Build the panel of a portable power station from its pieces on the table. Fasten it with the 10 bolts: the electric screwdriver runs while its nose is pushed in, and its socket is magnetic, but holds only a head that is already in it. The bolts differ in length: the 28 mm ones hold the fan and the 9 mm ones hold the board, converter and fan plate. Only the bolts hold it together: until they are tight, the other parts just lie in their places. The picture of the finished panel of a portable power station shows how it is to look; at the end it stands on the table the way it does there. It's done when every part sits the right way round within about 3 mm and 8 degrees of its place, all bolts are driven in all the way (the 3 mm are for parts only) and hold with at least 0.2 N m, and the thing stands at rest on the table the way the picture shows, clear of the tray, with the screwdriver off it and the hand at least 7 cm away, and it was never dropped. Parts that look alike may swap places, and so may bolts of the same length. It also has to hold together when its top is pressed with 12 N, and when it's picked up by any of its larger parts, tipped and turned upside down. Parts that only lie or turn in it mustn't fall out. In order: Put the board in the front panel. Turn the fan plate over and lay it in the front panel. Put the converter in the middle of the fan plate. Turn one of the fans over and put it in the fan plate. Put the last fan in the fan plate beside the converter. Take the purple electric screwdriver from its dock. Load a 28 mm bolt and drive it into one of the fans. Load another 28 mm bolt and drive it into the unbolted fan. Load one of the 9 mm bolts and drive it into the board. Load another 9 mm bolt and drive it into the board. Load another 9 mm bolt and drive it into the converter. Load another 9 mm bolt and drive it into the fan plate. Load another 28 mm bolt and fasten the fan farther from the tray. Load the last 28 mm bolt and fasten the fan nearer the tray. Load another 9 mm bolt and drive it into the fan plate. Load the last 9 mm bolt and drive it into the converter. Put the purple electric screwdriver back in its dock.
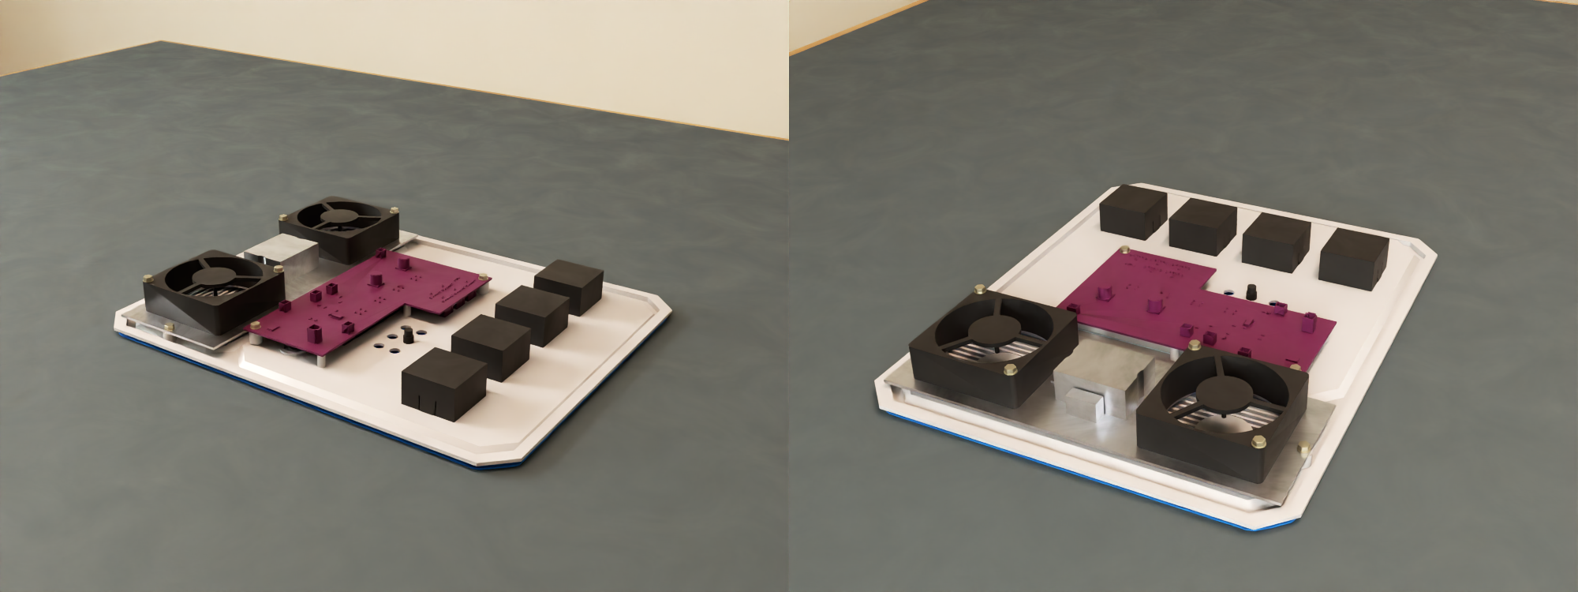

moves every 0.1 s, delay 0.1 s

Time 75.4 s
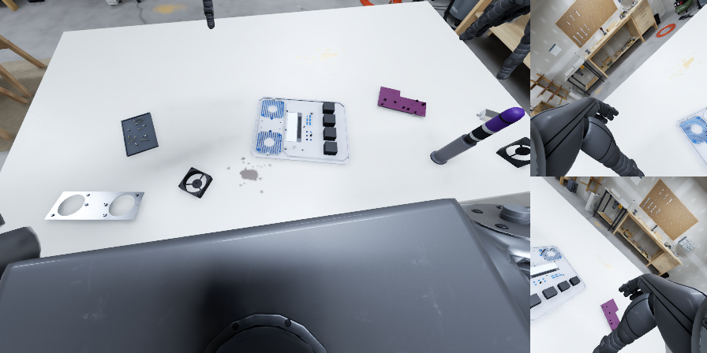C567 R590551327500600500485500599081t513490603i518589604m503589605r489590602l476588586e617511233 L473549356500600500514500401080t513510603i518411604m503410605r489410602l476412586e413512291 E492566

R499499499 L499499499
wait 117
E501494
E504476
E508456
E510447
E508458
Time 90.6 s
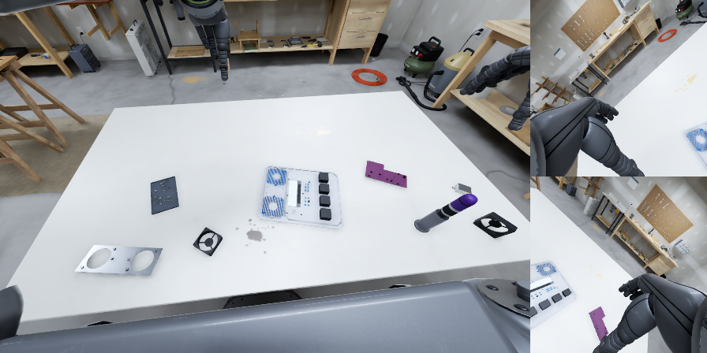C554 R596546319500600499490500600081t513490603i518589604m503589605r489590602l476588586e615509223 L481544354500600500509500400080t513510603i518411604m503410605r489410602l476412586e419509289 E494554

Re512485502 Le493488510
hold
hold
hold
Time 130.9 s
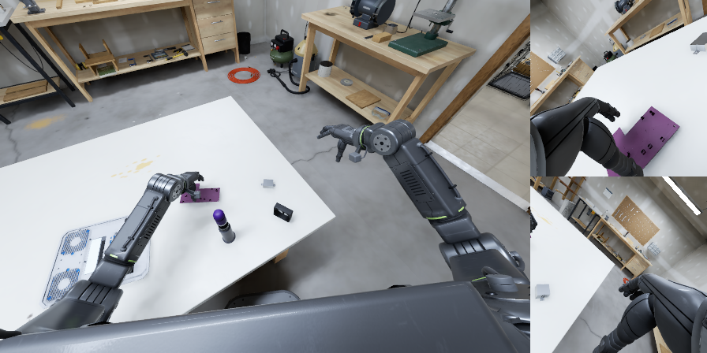C555 R552612359486597522450474583081t513490603i518589604m503590605r489590602l476588586e604600269 L434657347499600504492504400077t513506604i520416605m505416605r492466555l482468550e411616249 E494554

L499530502
L499526501
L500519500
L499513500
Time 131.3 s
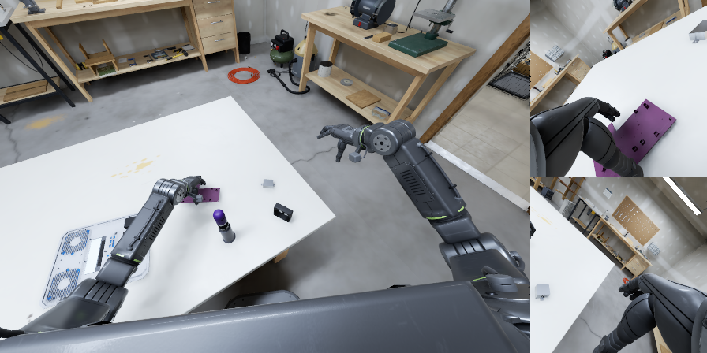C555 R552612360486597522450474583081t513490603i518589604m503590605r489590602l476588586e604600269 L433665348500600503492503400077t513506604i520416605m505416605r492466555l482468550e413617250 E494554

L500509500
L500506499
L500503499
L500501499
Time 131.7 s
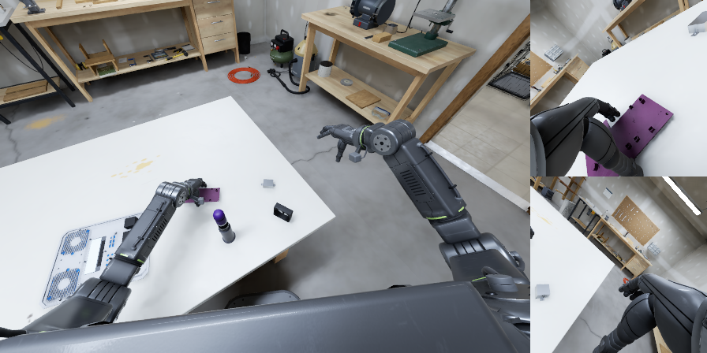C555 R552612359486597522450474583081t513490603i518589604m503590605r489590602l476588586e603600269 L433669348500600503492503400077t513506604i520416605m505416605r492466555l482468550e414617250 E494554

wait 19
L500500499
L500501499
L499502499
L499502499
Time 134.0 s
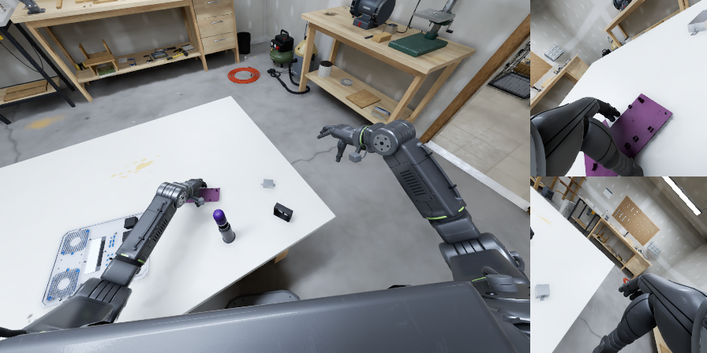C555 R552612359486597522450474583081t513490603i518589604m503590605r489590602l476588586e603600269 L433670348500600503492503400077t513506604i520416605m505416605r492466555l482468550e414618250 E494554

L499502499
L500502499
hold
L500502499
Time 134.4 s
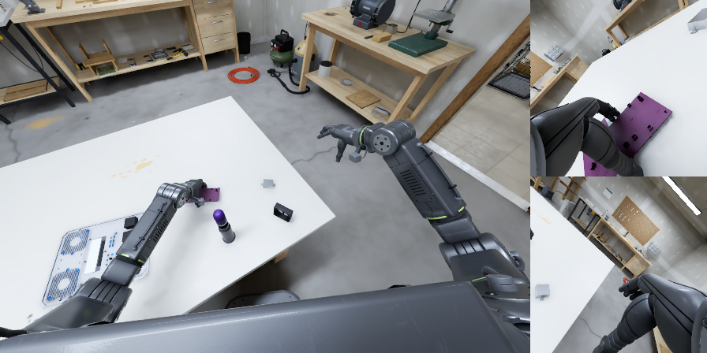C555 R552612359486597522450474583081t513490603i518589604m503590605r489590602l476588586e604600269 L433670348500600503492503400077t513506604i520416605m505416605r492466555l482468550e414618250 E494554

L500501499
L500499499
Lt500499500
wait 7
Lt500499501
hold
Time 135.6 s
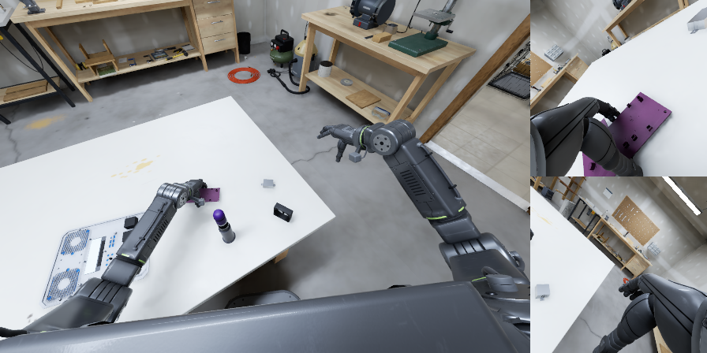C555 R552612359486597522450474583081t513490603i518589604m503590605r489590602l476588586e603600269 L433670348500600503492503400077t512505604i520416605m505416605r492466555l482468550e414618250 E494554

hold
Lt500496500i500505500m500505500
Lt500497500
Lm500505500
L499500500t500497500i500504500m500505500
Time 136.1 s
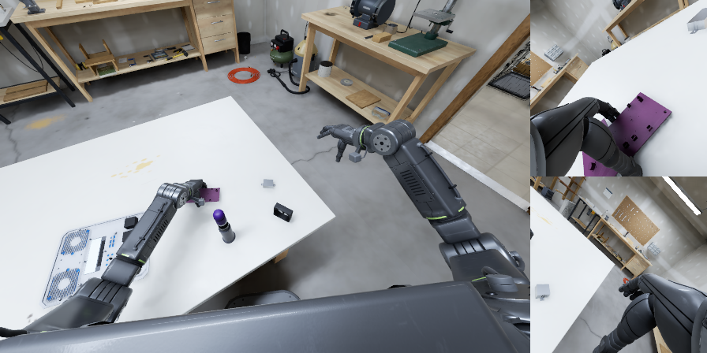C555 R552612359486597522450474583081t513490603i518589604m503590605r489590602l476588586e603600269 L433670348500600503492503400071t512503605i519420606m505419605r492466555l482468550e414618250 E494554

Lt500496500i500504500m500505500
Li500504500m500505500
L500500499t500495500i500498500m500505500
Lt500495500m500505500
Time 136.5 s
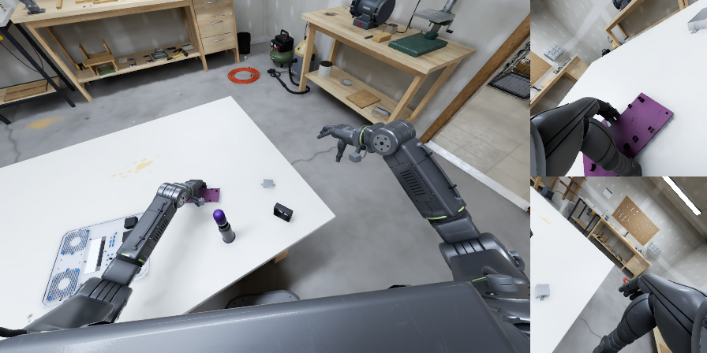C555 R552612360486597522450474583081t513490603i518589604m503590605r489590602l476588586e603600269 L433670348500600503492503400064t512502604i520424605m505426605r492466555l482468550e414618251 E494554

Lt500495500m500505500
Lt500494500m500499500
Lt500497500
Lt501494500i500502500m500502499
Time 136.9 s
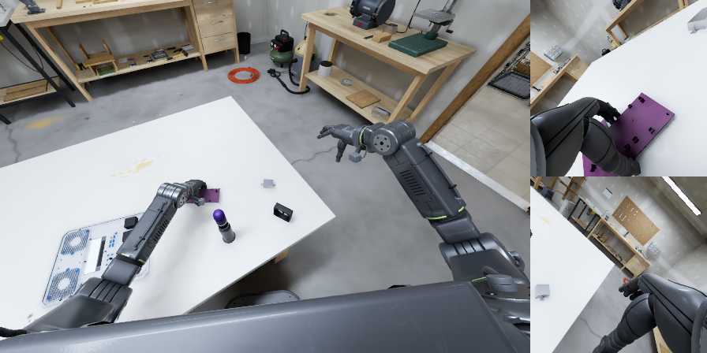C555 R552612360486597522450474583081t513490603i518589604m503590605r489590602l476588586e603600269 L433670348500600503492503400063t512500604i520421605m505428606r492466555l482468550e414618251 E494554

Lt501492501i500504500m500506499r500500498l500500498
hold
Lt501490501i500503501m500506500r500500497l501500498
Li500502500l501500498
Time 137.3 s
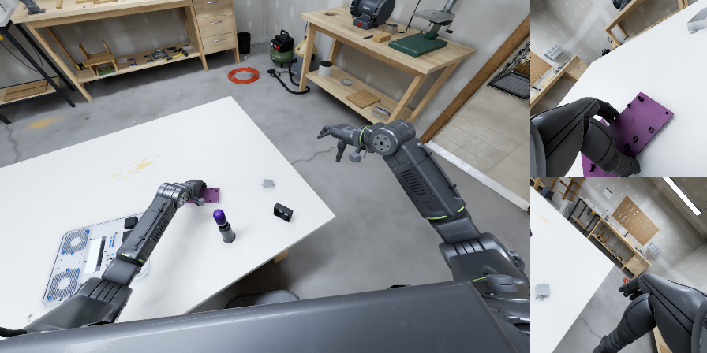C555 R552612360486597522450474583081t513490603i518589604m503590605r489590602l476588586e603600270 L433670348500600503492503400059t512499604i520424605m505430605r492466553l482467548e414618251 E494554

Lr500500498
Lt500491500m500502500r500500498l500500498
Lm500502500r499500498l500500498
Lt500490500i500502500r499500498
Li500503500m500503499l500499499
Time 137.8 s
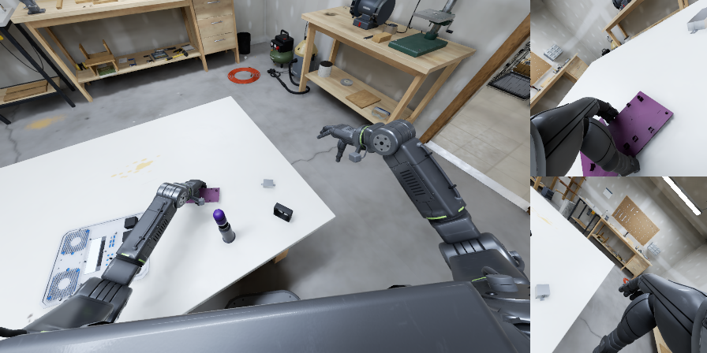C555 R552612360486597522450474583081t513490603i518589604m503590605r489590602l476588586e603600270 L433670348500600503492503400056t512497604i520424605m505432605r492466551l483467546e414618251 E494554

Lr500499499l500499499
L500500500501501500500t500490500m500504499r500499499
Lm500503500l500499499
Li500503500r500499499
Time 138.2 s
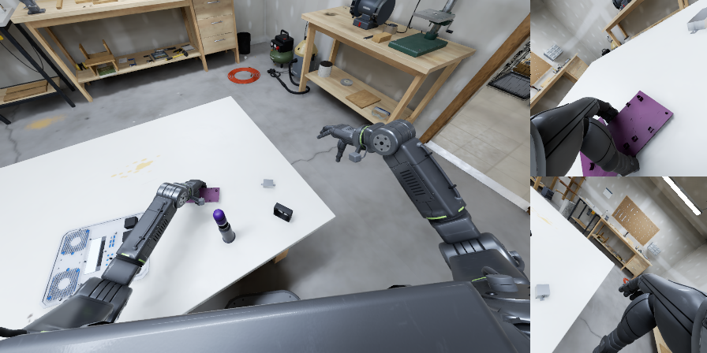C555 R551612360486597522450474583081t513490603i518589604m503590605r489590602l476588586e603600270 L433670348500600503492503400055t512497604i520425605m505433605r492466549l482466545e414618251 E494554

hold
L499500499r500499499
hold
hold
hold
hold
hold
hold
hold
hold
hold
hold
hold
hold
hold
Lt499491500
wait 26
L499500499500502500500
L499500499500504500500
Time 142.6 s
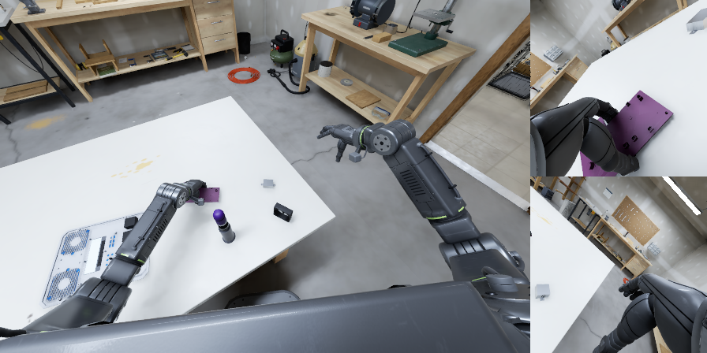C555 R551612360486597522450474583081t513490603i518589604m503590605r489590602l476588586e603600269 L433670348500600503491503400054t513496604i520426605m505434605r492465548l482466544e414617251 E494554

L498500499500508500500
L498500499501511500500
L497500499501515500500t498491500
L497500500501517500500i500504501
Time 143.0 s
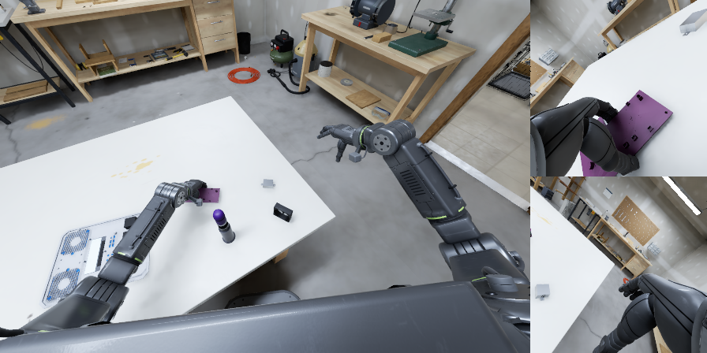C555 R551612360486597522450474583081t513490603i518589604m503590605r489590602l476588586e603600269 L433670348500600503485503401053t513496604i520425605m505434605r492465548l482466544e412616251 E494554

L496500499501518500500
L496500499501518500500
L496500499500518500500
L497500499500518499500t498492500
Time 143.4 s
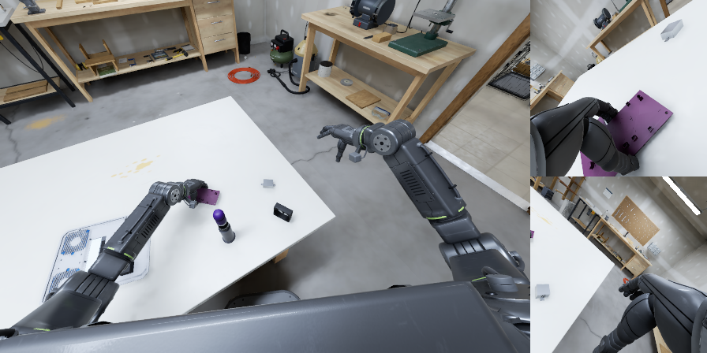C555 R551612360486597522450474583081t513490603i518589604m503590605r489590602l476588586e603600269 L432670348501600503468503405053t513495604i520425606m505433605r492465548l482466544e408613253 E494554

L496500500500519499500
L497500500501519499500
L496500500501519500500
L496500500501519500500
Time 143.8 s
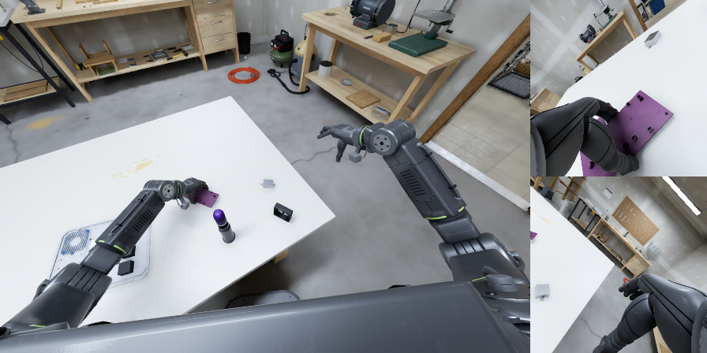C555 R551612360486597522450474583081t513490603i518589604m503590605r489590602l476588586e603600269 L432670348502600503450503413053t513496604i520425606m505434605r492465548l482466544e405610256 E494554

L496500500501519500500
L497500500500518499500
L497500500500518499500
L497500500500517500500
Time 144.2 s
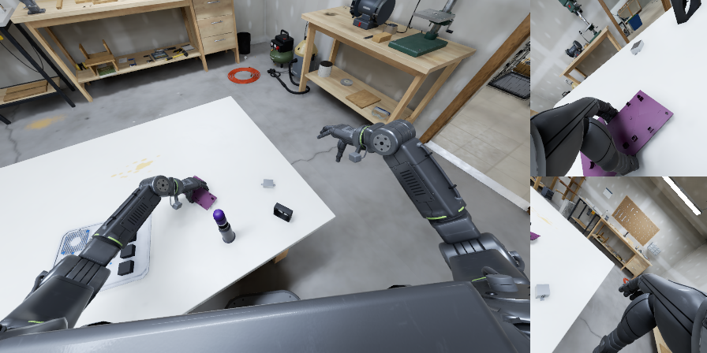C555 R551612360486597522450474583081t513490603i518589604m503590605r489590602l476588586e603600269 L431670348502600503434503425053t513496604i520425606m505434605r492465548l482466544e404608260 E494554

L498500500501515500500
L498500500501513500500
L499500499501510499500
L499500499500507499500
